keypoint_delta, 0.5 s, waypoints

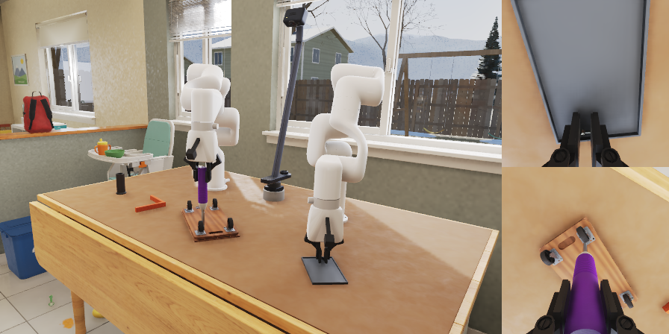R -157 282 1159, -1 100 -2, -97 -1 25, 31. L 223 472 972, 0 100 0, -100 0 7, 11. Camera 500, 0 21 98, 100 -2 0

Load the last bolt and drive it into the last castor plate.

R500508501470499509530499493 L481482508506499506494499495
